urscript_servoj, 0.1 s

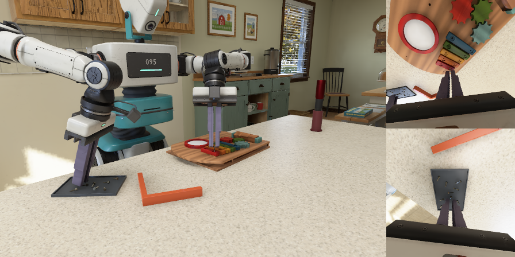R joints 110 52 -123 91 -80 94 -7, 430 -391 25, -26 -22 -94, 65 -76 0, 10. L joints 92 16 -91 87 -99 66 -153, 549 -49 65, 30 -32 -90, 72 69 0, 6. Torso joints 224. Base. Camera 1026 -543 283, -73 63 -25, 66 75 -2
servoj([1.9220, 0.9134, -2.1405, 1.5875, -1.4000, 1.6320, -0.1277]) # right
rq_move(236) # right
servoj([1.6047, 0.2843, -1.5865, 1.5204, -1.7359, 1.1575, -2.6689]) # left
rq_move(243) # left
set_torso([0.224])
set_base([0.000, 0.000, 0.0000])

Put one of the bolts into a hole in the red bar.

servoj([1.9109, 0.9134, -2.1421, 1.5886, -1.4060, 1.6212, -0.1252]) # right
servoj([1.6010, 0.2842, -1.5886, 1.5198, -1.7395, 1.1540, -2.6687]) # left
rq_move(248) # left
set_base([0.000, 0.000, -0.0002])
